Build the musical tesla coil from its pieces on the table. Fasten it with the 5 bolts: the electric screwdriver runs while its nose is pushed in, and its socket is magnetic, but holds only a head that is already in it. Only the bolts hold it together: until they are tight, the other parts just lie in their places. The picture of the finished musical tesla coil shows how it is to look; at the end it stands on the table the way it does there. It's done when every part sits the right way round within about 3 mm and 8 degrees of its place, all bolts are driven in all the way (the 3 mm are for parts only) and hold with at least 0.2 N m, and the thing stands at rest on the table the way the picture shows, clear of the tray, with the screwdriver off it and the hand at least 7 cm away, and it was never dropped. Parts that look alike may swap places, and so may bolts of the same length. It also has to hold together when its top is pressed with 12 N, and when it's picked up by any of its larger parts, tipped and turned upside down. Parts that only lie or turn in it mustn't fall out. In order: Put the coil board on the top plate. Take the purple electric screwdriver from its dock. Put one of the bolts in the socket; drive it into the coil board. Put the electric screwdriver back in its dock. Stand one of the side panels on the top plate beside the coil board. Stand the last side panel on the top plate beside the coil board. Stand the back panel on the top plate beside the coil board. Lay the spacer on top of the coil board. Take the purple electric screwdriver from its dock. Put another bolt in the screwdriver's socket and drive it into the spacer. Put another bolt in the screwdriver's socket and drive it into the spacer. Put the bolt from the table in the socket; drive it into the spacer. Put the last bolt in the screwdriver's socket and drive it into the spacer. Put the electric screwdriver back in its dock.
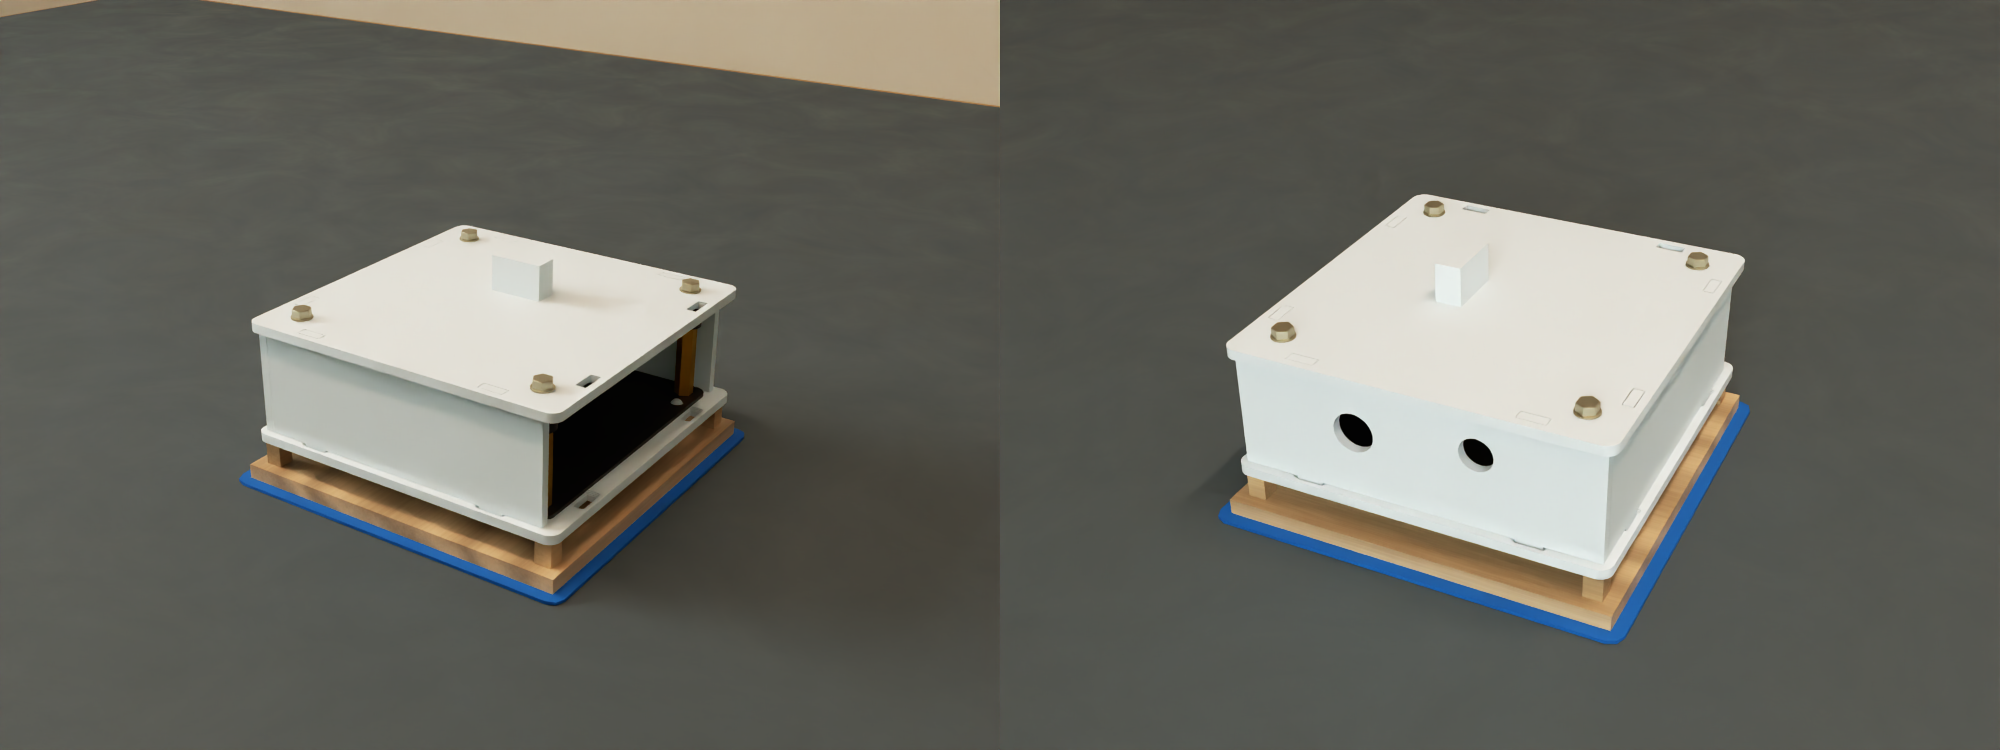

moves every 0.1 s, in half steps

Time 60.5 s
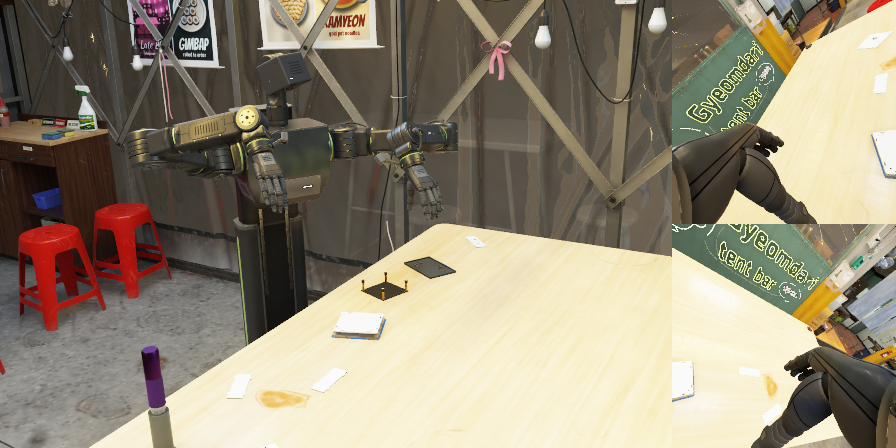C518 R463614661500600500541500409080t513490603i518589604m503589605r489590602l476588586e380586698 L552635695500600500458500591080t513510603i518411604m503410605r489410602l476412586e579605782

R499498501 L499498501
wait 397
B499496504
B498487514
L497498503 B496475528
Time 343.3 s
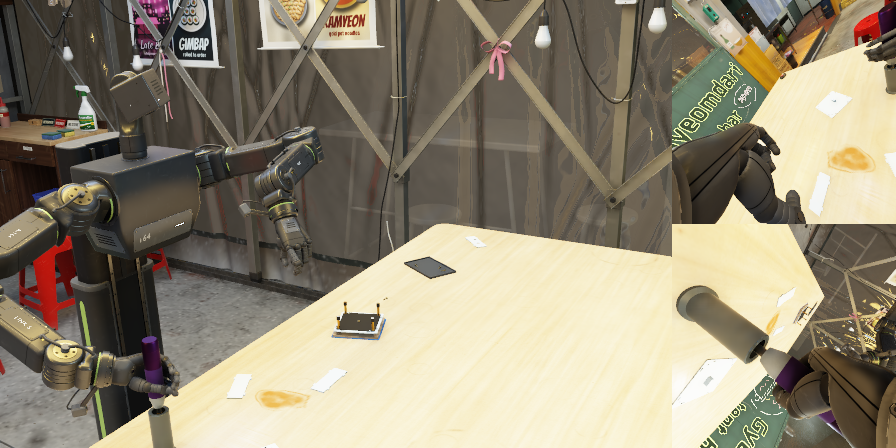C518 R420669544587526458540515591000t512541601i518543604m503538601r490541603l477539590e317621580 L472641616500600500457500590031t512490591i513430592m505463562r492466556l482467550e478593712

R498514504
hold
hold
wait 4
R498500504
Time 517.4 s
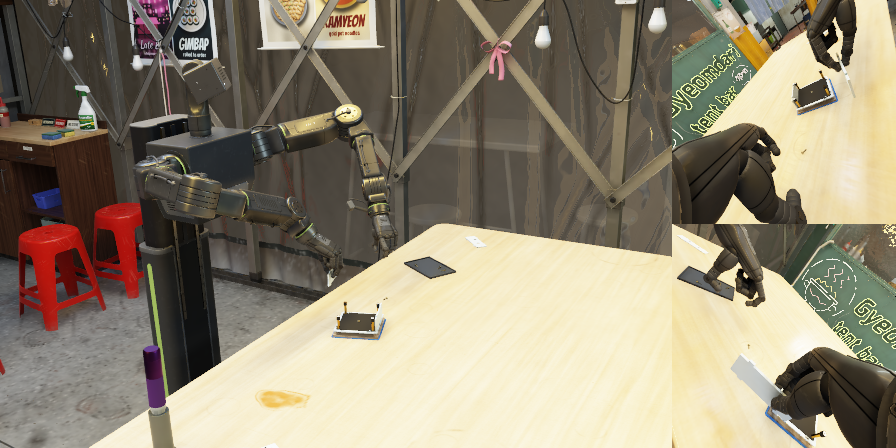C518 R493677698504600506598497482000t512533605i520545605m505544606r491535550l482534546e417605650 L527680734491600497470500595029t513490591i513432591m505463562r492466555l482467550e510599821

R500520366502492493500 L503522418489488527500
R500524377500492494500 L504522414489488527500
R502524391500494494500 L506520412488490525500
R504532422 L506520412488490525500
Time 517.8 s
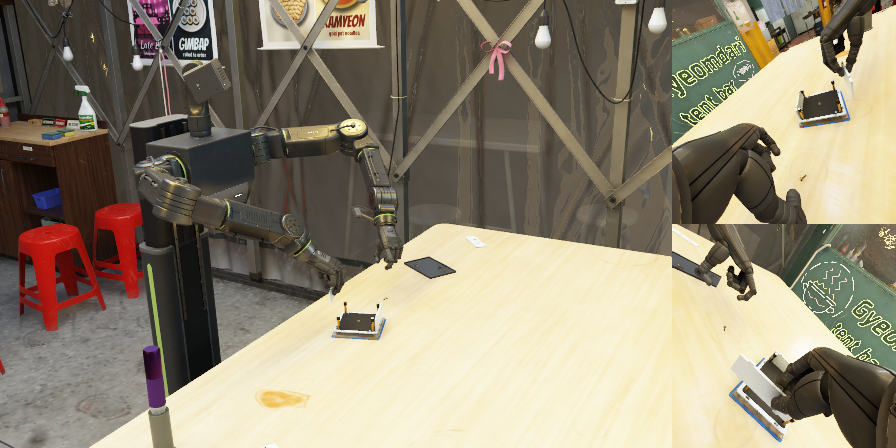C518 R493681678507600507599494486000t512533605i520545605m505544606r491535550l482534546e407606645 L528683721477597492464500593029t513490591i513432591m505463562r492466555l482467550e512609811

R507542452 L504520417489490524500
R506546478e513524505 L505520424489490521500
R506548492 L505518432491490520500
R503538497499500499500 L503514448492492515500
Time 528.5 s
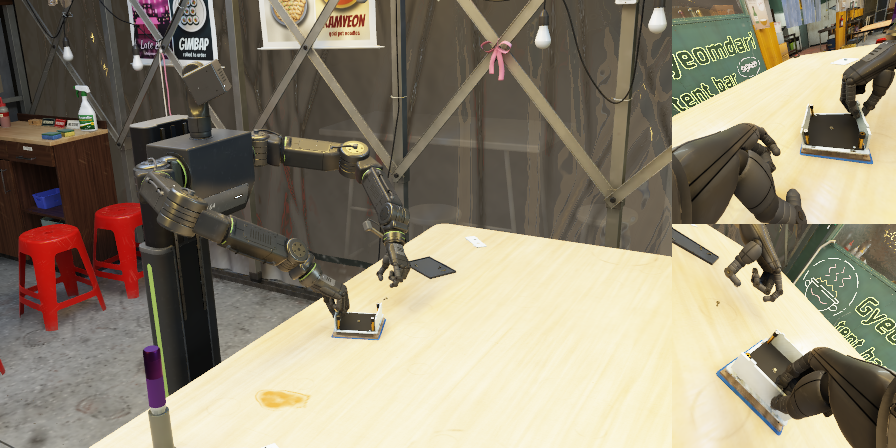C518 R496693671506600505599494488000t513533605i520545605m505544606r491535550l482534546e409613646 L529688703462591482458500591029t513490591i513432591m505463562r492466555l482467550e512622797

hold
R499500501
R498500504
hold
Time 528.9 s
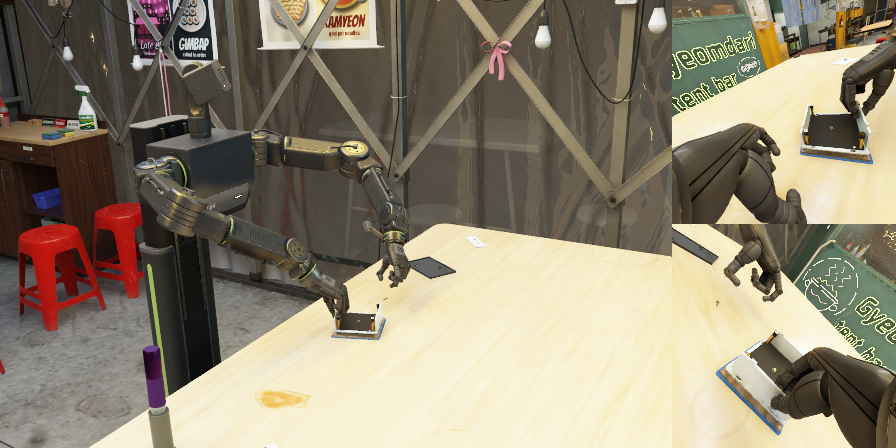C518 R496693671506600505599495488000t513533605i520545605m505544606r491535550l482534546e409613646 L529688703462591482458500591029t513490591i513432591m505463562r492466555l482467550e512622797

R498500504
hold
R499500501
R499500499
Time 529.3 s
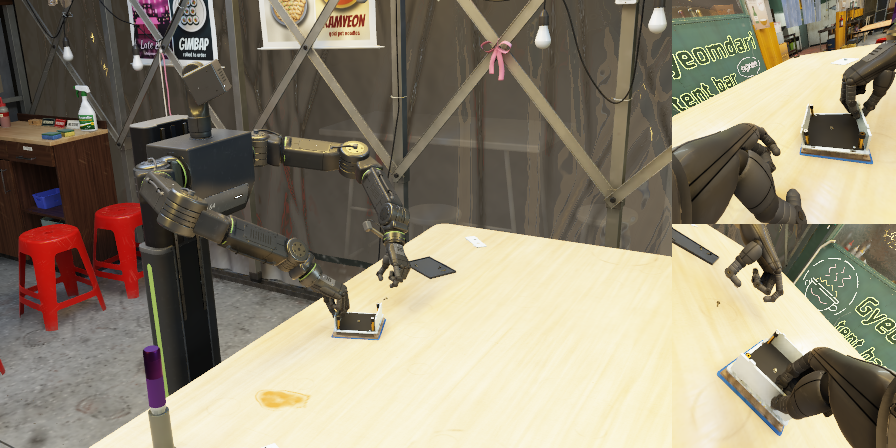C518 R496693672506600505599495488000t513533605i520545605m505544606r491535550l482534546e410613646 L529688703462591482458500591029t513490591i513432591m505463562r492466555l482467550e512622797

R499502499
hold
R499504501
hold
R499506501
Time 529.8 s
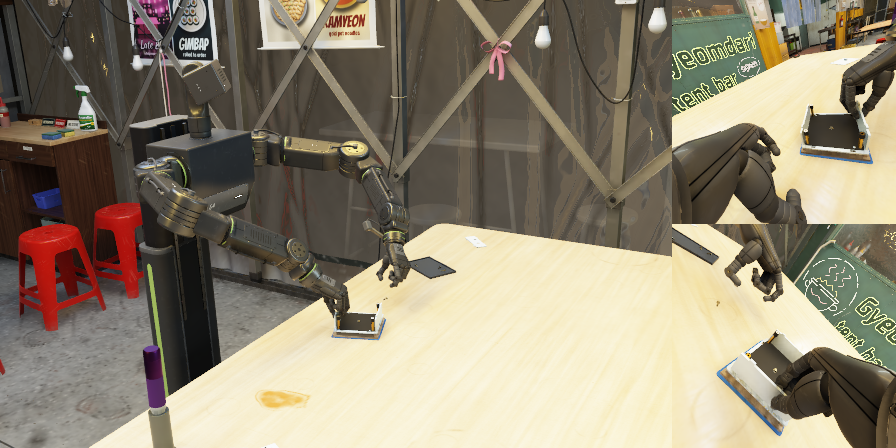C518 R496693672506600505599494488000t513533605i520545605m505543606r491535550l482534546e410613646 L529688703462591482458500591029t513490591i513432591m505463562r492466555l482467550e512622797

R497498500
hold
hold
hold
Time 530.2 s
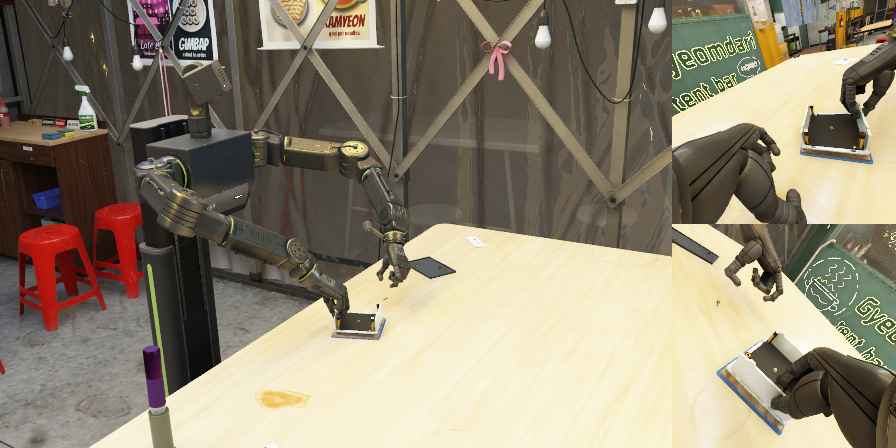C518 R496694671506600505599495488000t513533605i520545605m505544606r491535550l482534546e410613646 L529688703462591482458500591029t513490591i513432591m505463562r492466555l482467550e512622797

R499498501
hold
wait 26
R497498500
hold
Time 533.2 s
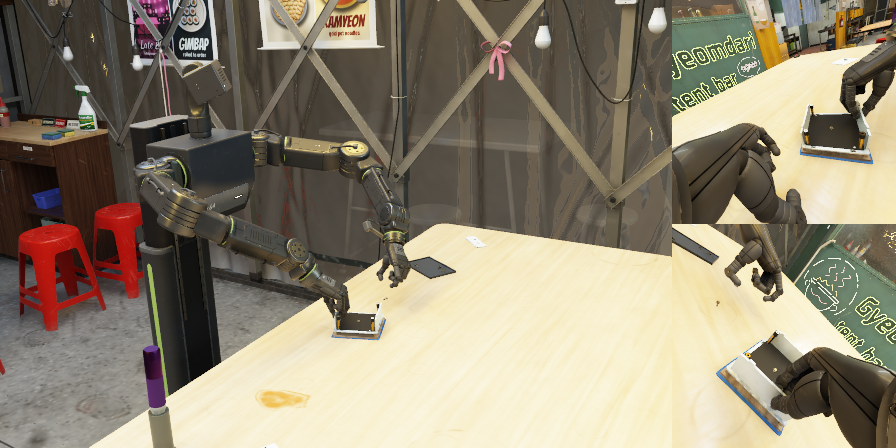C518 R496693672506600505599495488000t513533605i520545605m505544606r491535550l482534546e410613646 L529688703462591482458500591029t513490591i513432591m505463562r492466555l482467550e512622797

R497498503
hold
R500498503
R500500500
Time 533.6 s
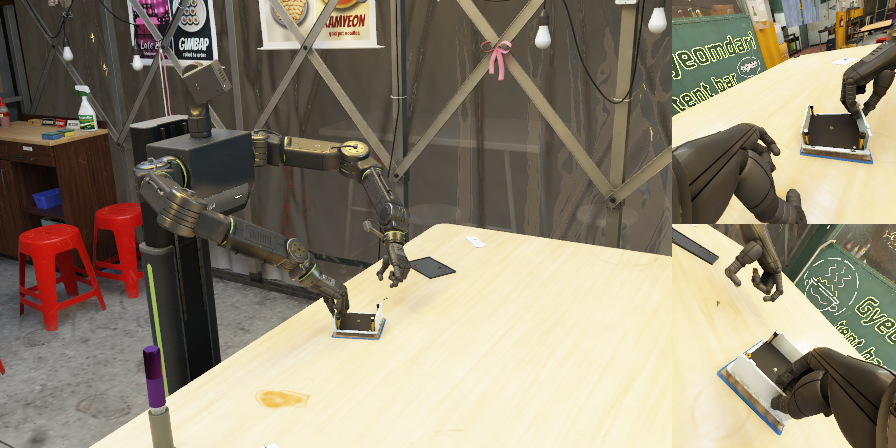C518 R495693672506600505599495488000t513533605i520545605m505544606r491535550l482534546e409613646 L529688703462591482458500591029t513490591i513432591m505463562r492466555l482467550e512622797

hold
hold
R496500501
hold
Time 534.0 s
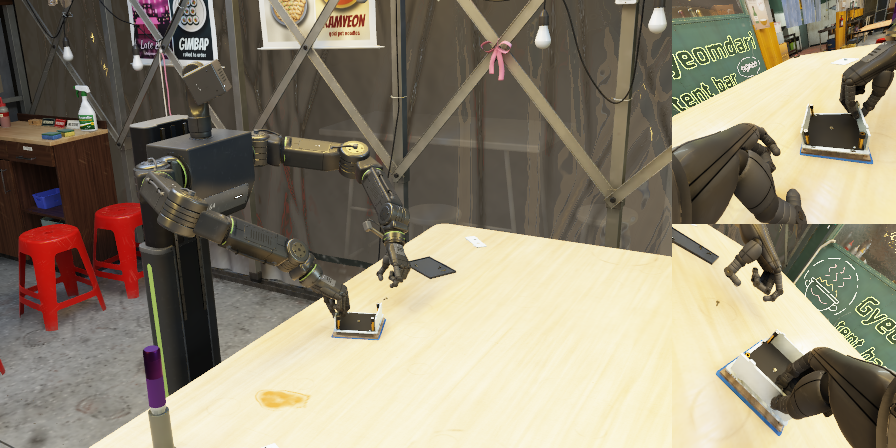C518 R496694671506600505599495488000t513533605i520545605m505544606r491535550l482534546e410613646 L529688703462591482458500591029t513490591i513432591m505463562r492466555l482467550e512622797

hold
R497500503
hold
R499502501
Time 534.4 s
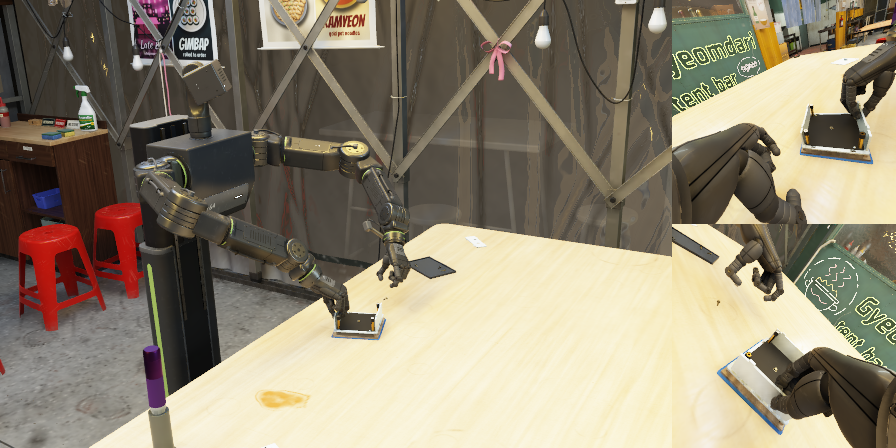C518 R495694672506600505599495488000t513533605i520545605m505544606r491535550l482534546e409613646 L529688703462591482458500591029t513490591i513432591m505463562r492466555l482467550e512622797

Rt501507497
hold
R499500501
hold
hold
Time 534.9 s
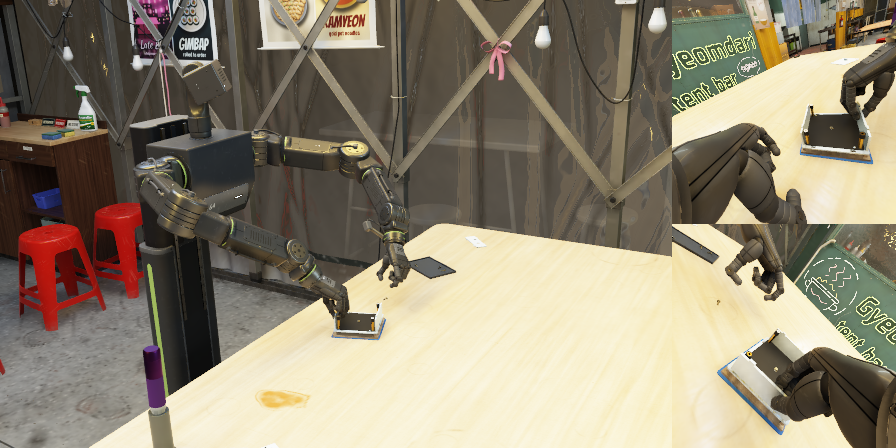C518 R496694672506600505599495488000t513533605i520545605m505544606r491535550l482534546e410614646 L529688703462591482458500591029t513490591i513432591m505463562r492466555l482467550e512622797

hold
hold
hold
hold
Rt500507498
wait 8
Rm500495498
hold
hold
Rm499496498
hold
hold
hold
hold
hold
Rt501507498
hold
hold
hold
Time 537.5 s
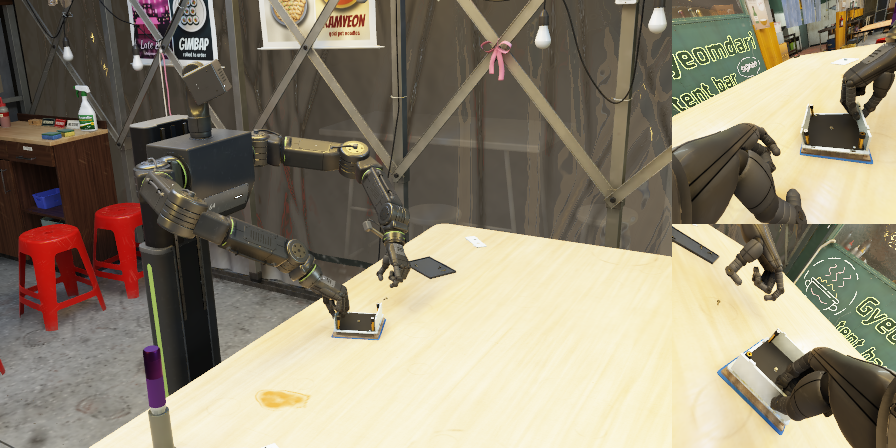C518 R496694672506600505599495488000t513533605i520545605m506543606r491535550l482534546e410614646 L529688703462591482458500591029t513490591i513432591m505463562r492466555l482467550e512622797

Rt500504499i499499500m500498499
Rt500501500i500499500m500499500
Rt500499500i500501500m500501500
Rt500498500i500502500m500502500
Rt500498500i500503500m500503500
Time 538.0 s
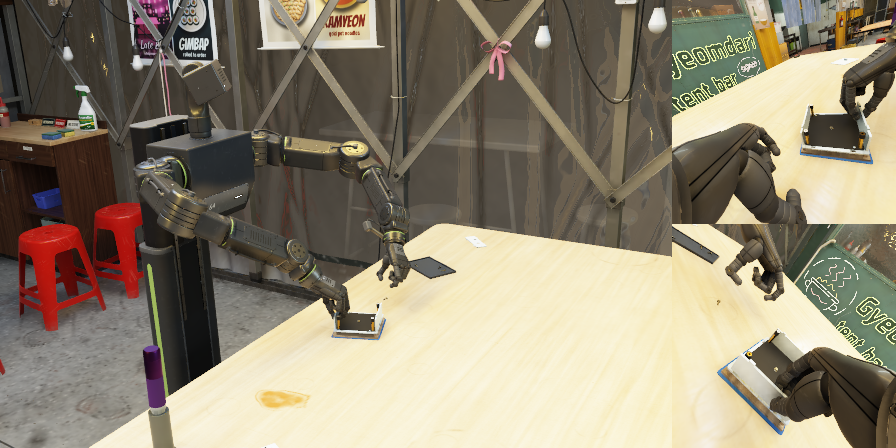C518 R496694672506600505599495488002t513531605i520546605m506545606r491535550l482534546e410614646 L529688703462591482458500591029t513490591i513432591m505463562r492466555l482467550e512622797

Rt500497500i500503500m500503500
Rt500493500i500508500m500510500r500500502l500500501
Rm500510499r500499502
Ri500506500r500499503l500500502
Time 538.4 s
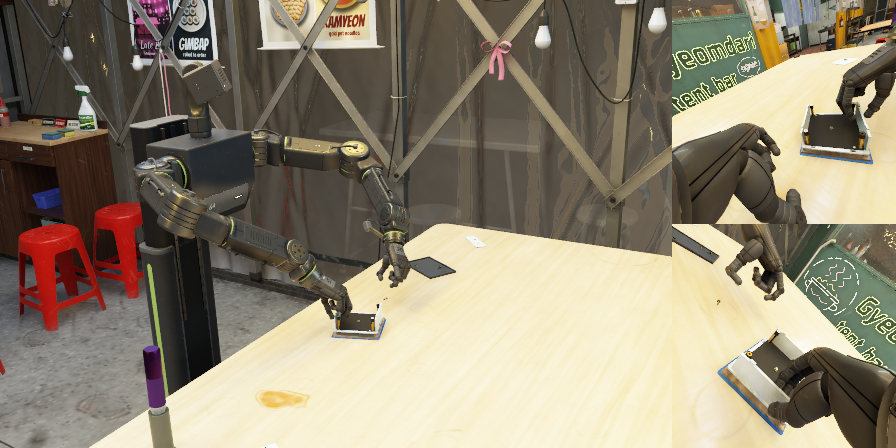C518 R496694672506600505599495488017t512525605i520554605m506554606r491534552l482534546e410614646 L529688703462591482458500591029t513490591i513432591m505463562r492466555l482467550e512622797

Rr500499503
Rm500501500r500500502
Rr500500502l500500501
Rl500500501
Rl500500501
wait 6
R497490500
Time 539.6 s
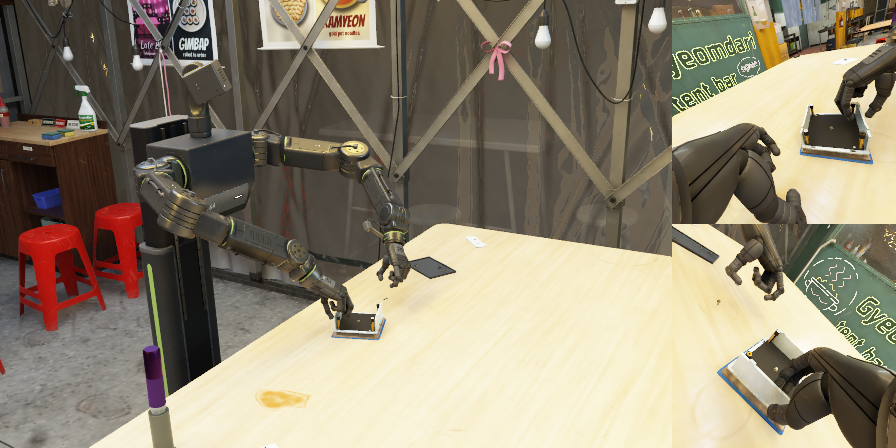C518 R496694672506600505599495488020t513523605i520556605m506556605r491534555l482534549e410614646 L529688703462591482458500591029t513490591i513432591m505463562r492466555l482467550e512622797

R497480500
R497462500
R499448501
R497438503
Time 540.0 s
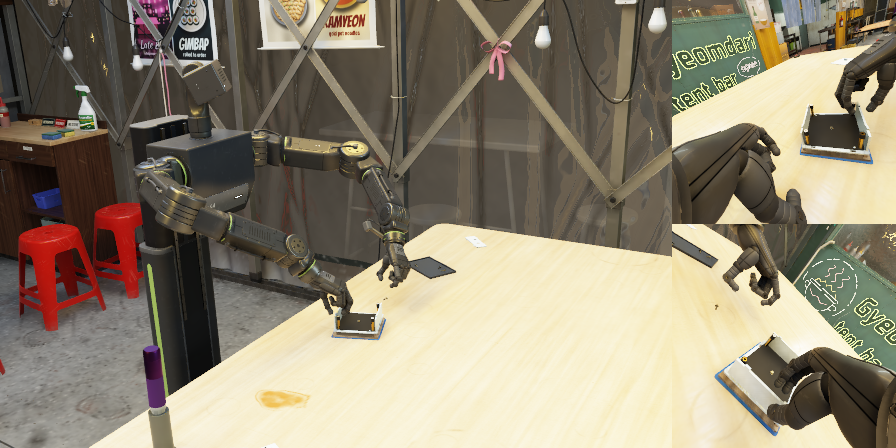C518 R495690671506600505599494488020t513523605i520556605m506556605r491534555l482534549e409611646 L529688703462591482458500591029t513490591i513432591m505463562r492466555l482467550e512622797

R496436504
R497446503
R497460503
hold
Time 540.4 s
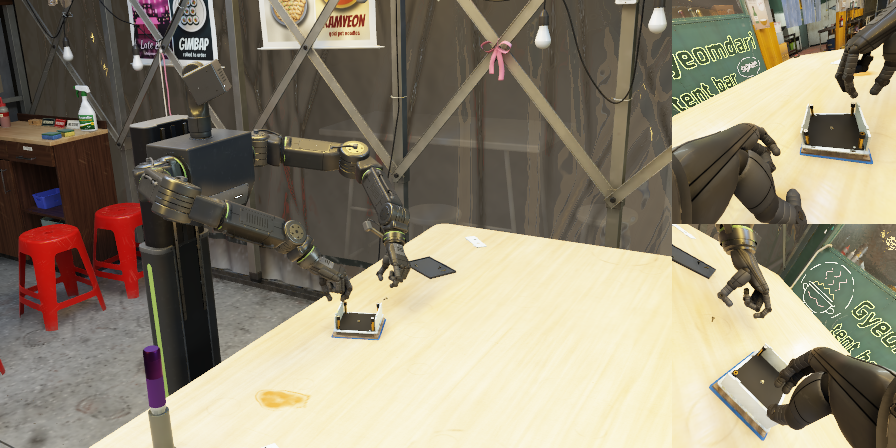C518 R495682672506600505599494488020t513523605i520556605m506556605r491534555l482534549e407605646 L529688703462591482458500591029t513490591i513432591m505463562r492466555l482467550e512622797

hold
hold
hold
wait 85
B500502500
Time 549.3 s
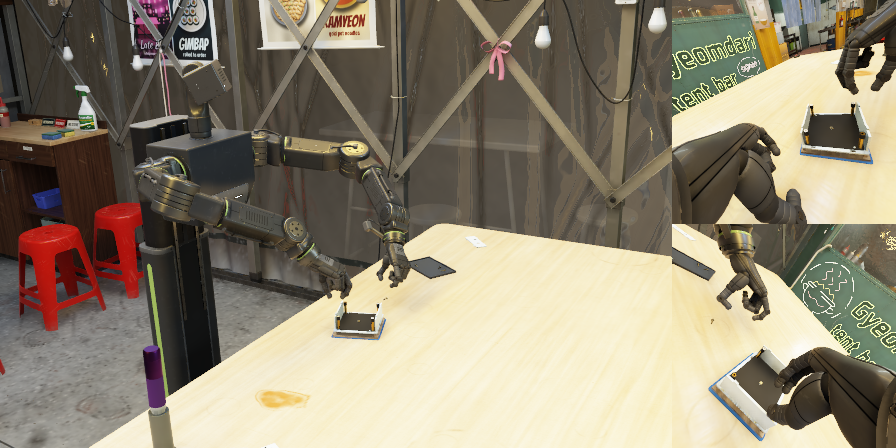C518 R495680672506600505599495488020t513523605i520556605m506556605r491534555l482534549e407604646 L529688703462591482458500591029t513490591i513432591m505463562r492466555l482467550e512622797

B501507500
B502515500
R501498504 B503523500
B504530500
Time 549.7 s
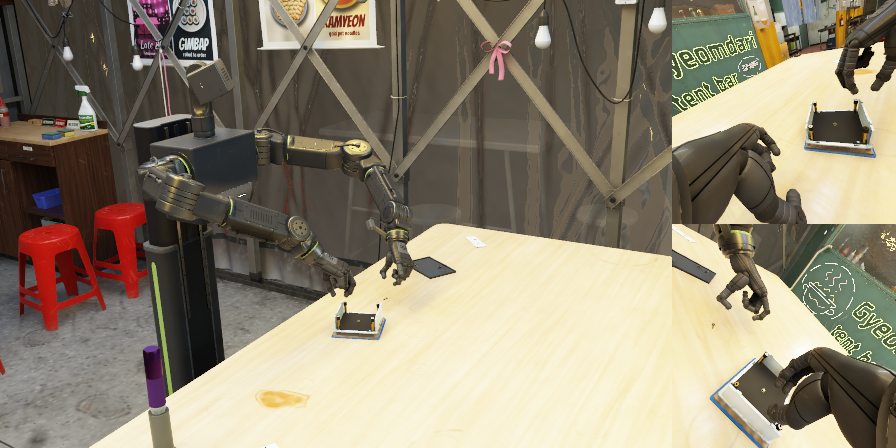C518 R498680675506600505599494488020t513523605i520556605m506556605r491534555l482534549e411604650 L531688705462591482458500591029t513490591i513432591m505463562r492466555l482467550e516622802

B505538499
B506545499
B507550499
B507555500
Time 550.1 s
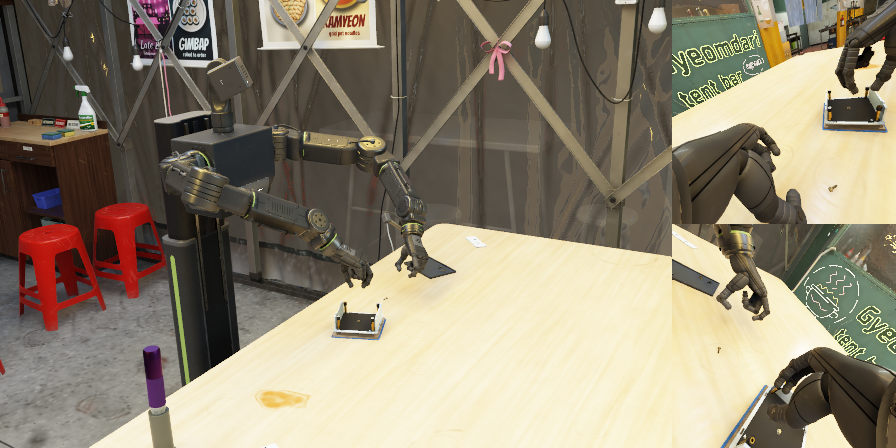C518 R511680690506600505599494488020t513523605i520556605m506556605r491534555l482534549e423604664 L545688720462591482458500591029t513490591i513432591m505463562r492466555l482467550e528622815

B508560500
B508565499
B509568499
B509570499
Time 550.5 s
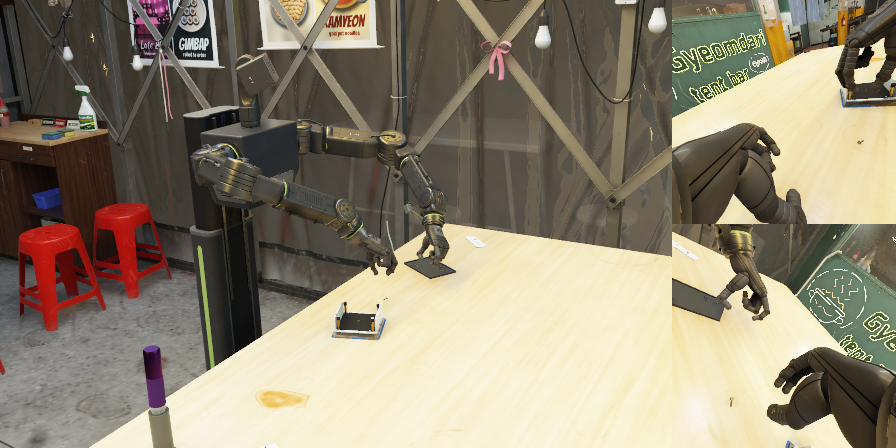C518 R529680710506600505599494487020t513523605i520556605m506556605r491534555l482534549e441604684 L563688741462591482458500591029t513490591i513432591m505463562r492466555l482467550e547622835

B509570500
B509571499
B509571499
B509569499
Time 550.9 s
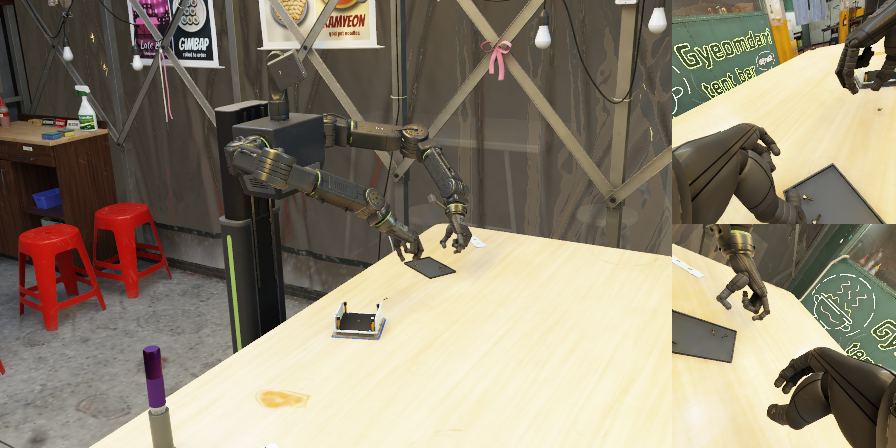C518 R547680730506600505599495487020t513523605i520556605m506556605r491534555l482534549e461604707 L581688761462591482458500591029t513490591i513432591m505463562r492466555l482467550e567622858

B509566500
B508563500
B508559499
B507555499
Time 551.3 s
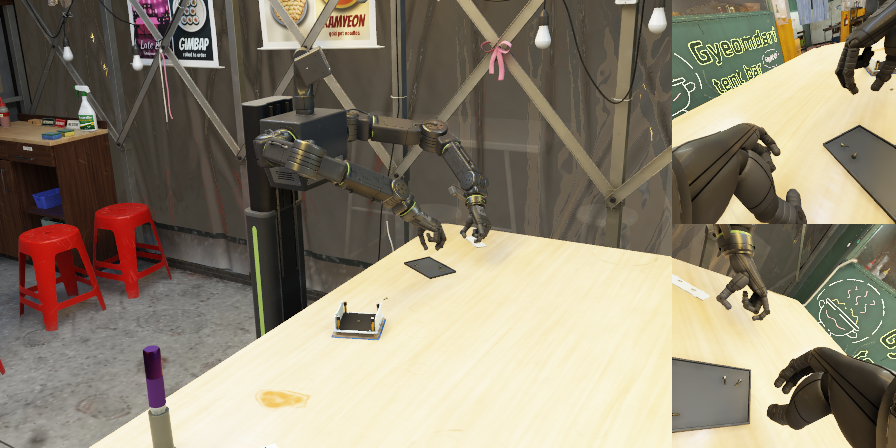C518 R568680753506600505599495487020t513523605i520556605m506556605r491534555l482534549e480604728 L602688784461591482458500591029t513490591i513432591m505463562r492466555l482467550e586622878

B506549499
B505543500
B505536500
B504528500
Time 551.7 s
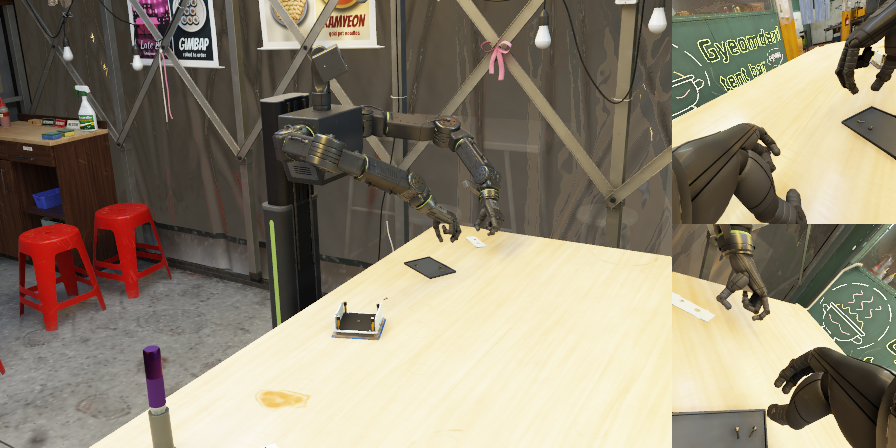C518 R581680768506600505599495487020t513523605i520556605m506556605r491534555l482534549e492604742 L615688798461591482458500591029t513490591i513432591m505463562r492466555l482467550e599622892

B503521500
B502513500
hold
hold
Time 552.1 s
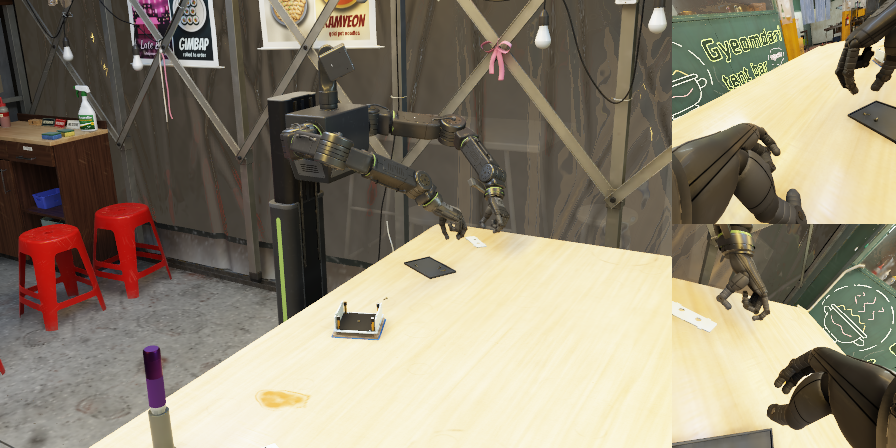C518 R586680772506600505599495487020t513523605i520556605m506556605r491534555l482534549e497604746 L619688803461591482458500591029t513490591i513432591m505463562r492466555l482467550e603622897

hold
hold
hold
hold
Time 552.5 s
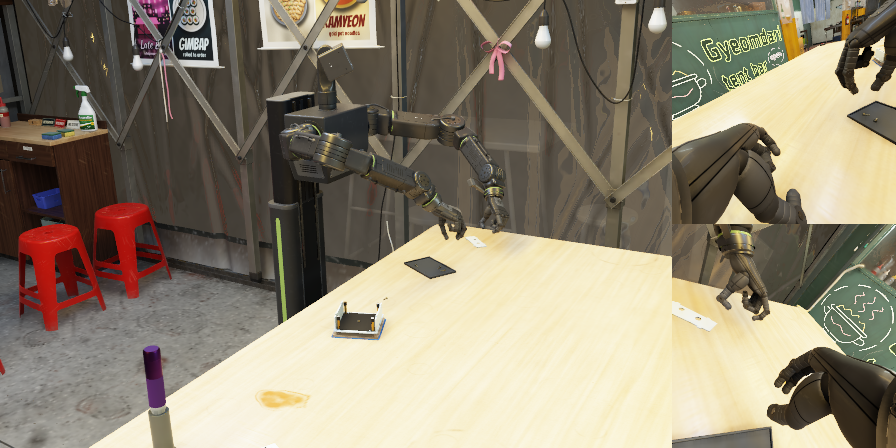C518 R585680772506600505599495487020t513523605i520556605m506556605r491534555l482534549e497604746 L619688802462591483458500591029t513490591i513432591m505463562r492466555l482467550e603622897

hold
hold
hold
hold
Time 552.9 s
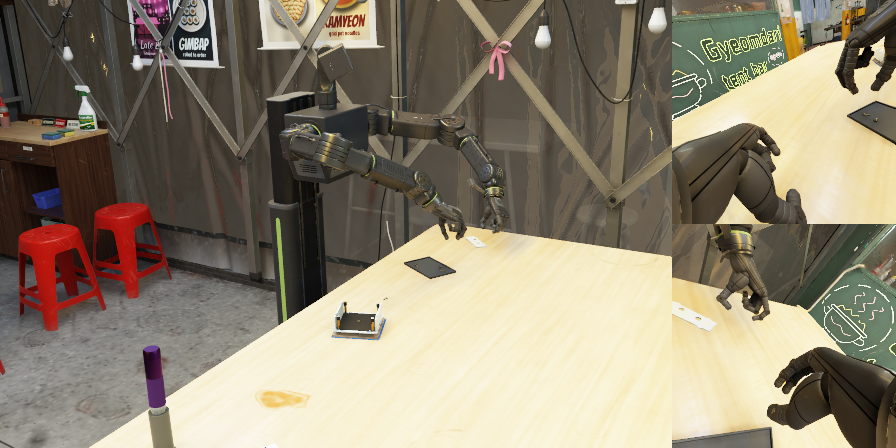C518 R585680772506600505599495487020t513523605i520556605m506556605r491534555l482534549e497604746 L619688802462591483458500591029t513490591i513432591m505463562r492466555l482467550e603622897

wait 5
Rt500495500i499506501m499496497
Rt500485501i498517502m498486487
Rt500474500i495527500m499481472
Rt500471498i495527497m501485463
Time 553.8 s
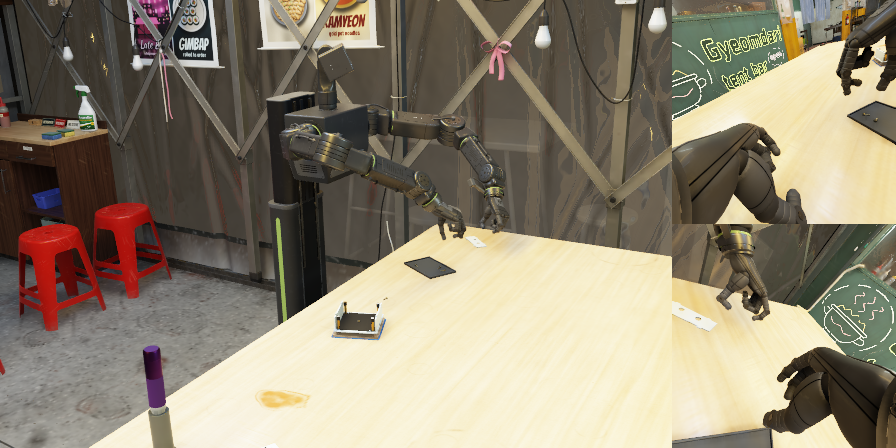C518 R585680772506600505599495487034t512511606i518571607m504543592r491534555l482534549e497604746 L619688802462591483458500591029t513490591i513432591m505463562r492466555l482467550e603622897

Ri495518496m501493474
Rm501500486
Rm500501494
hold
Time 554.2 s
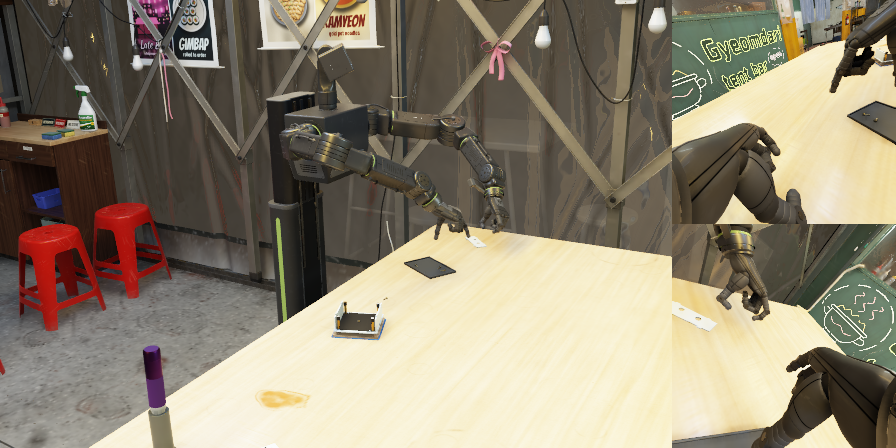C518 R585680772506600505599495487060t512490603i513589603m505537564r491534555l482534549e497604746 L619688802462591483458500591029t513490591i513432591m505463562r492466555l482467550e603622897

hold
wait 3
R503500506t500508500i499490499l501499501 L498494504
R511504515501496501500t500512496i499482490 L501488507
R526512531500492503500t500515490i500482488 L505478514
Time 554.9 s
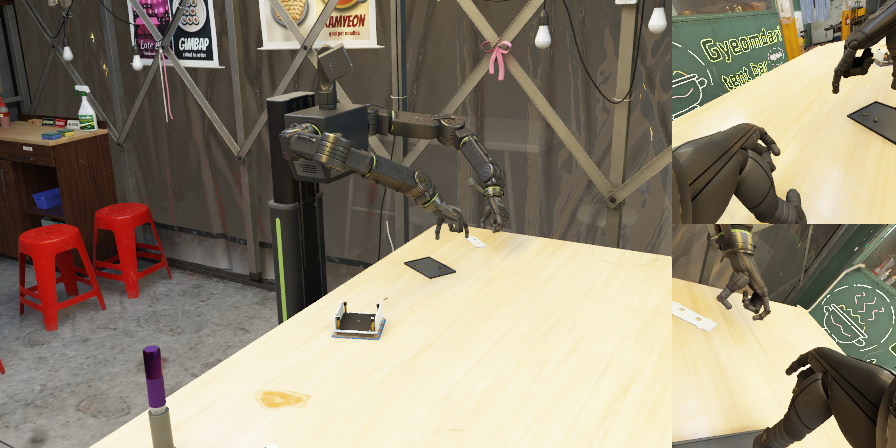C518 R586680772506600505599495487048t513497603i512578602m505537562r491534555l482533549e497604747 L619688802462591483458500591029t513490591i513432591m505463562r492466555l482467550e603622897

R542520548501488504500t500513487i500490489 L512466522
R556526568503484506500t500507491 L521456535
R565528584504482507500t500504495i500499499 L531446548
R566528597507480507500t500502500i500497500 L539450559
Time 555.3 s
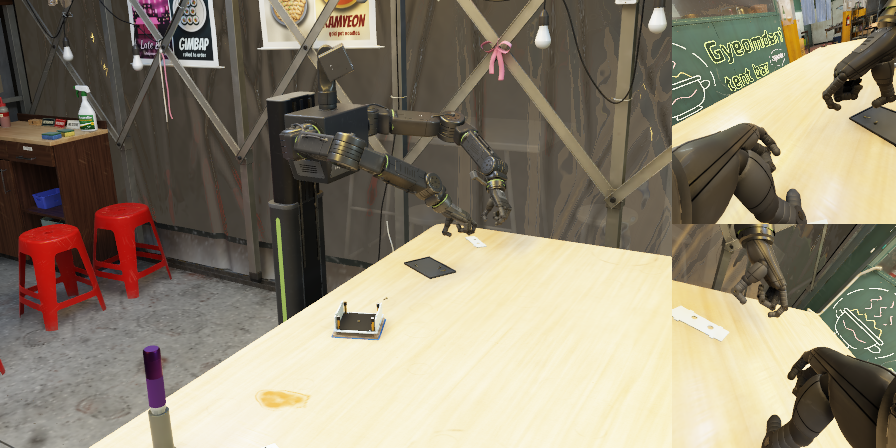C518 R594684781502600507600498495031t513509591i513568591m505537562r491534556l482533550e508605752 L622682807462591482458500591029t513490591i513432591m505463562r492466555l482467550e604619902

R562526604508480506500t500502500i500496499m500500497r500500498l500500498 L544460568
R556524607511480503500t500501500i500501500m500499500r500501500l500500501 L546476572e497498544
R551522611513482502500t500500499i500502500m500500501r500500501l500500501e566542562 L547494574
R547520615516482502500m500500502r500500501e557554559 L546514572e495516532
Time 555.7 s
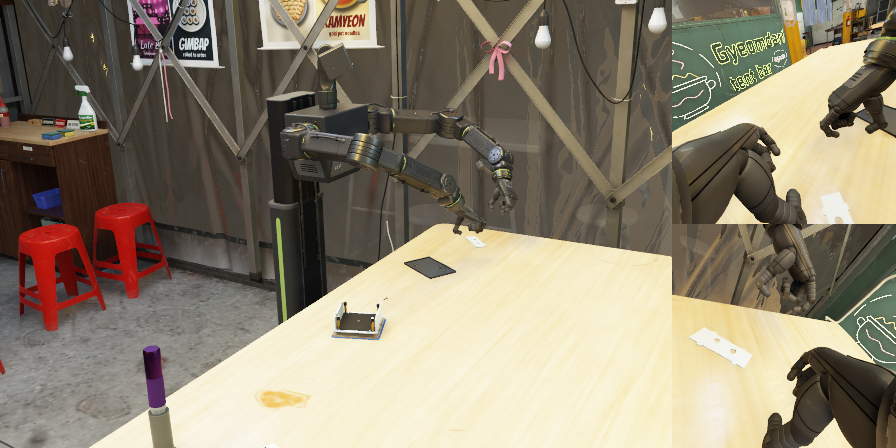C518 R603688798497599512600502506028t513511591i513567591m505536562r491534555l482533550e521609762 L630677818462591482458500591029t513490591i513432591m505463562r492466555l482467550e603618910

R544518620516482502500 L543534569
R539514617516484502500 L539544562
R532512613517484501500 L528550550
R525510597514488500500 L521544538
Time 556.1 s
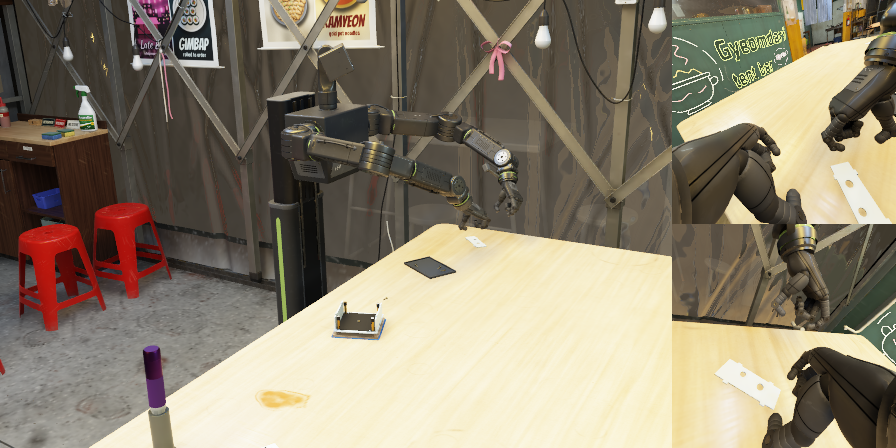C518 R610691816494598520599503515029t513510591i513568591m505537562r492534556l482533550e529617772 L637683828461590482458500591029t513490591i513432591m505463562r492466555l482467550e602622914

R517508571511490500500 L513534523
R510504546507494499500 L507522513
R503502524 L501514507
hold
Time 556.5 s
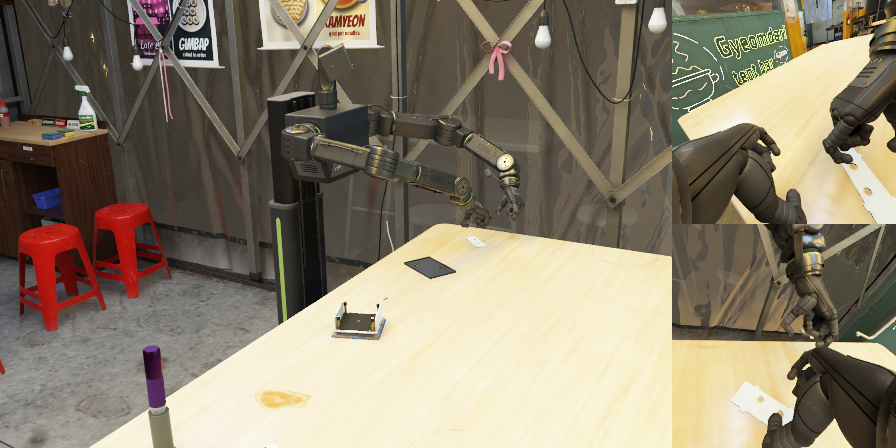C518 R613692826493597524598502520029t513510591i513568591m505537562r492534556l482533550e532621777 L639688831461591482458500591029t513490591i513432591m505463562r492466555l482467550e602625914

hold
L497498500
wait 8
R497502500
R499510499
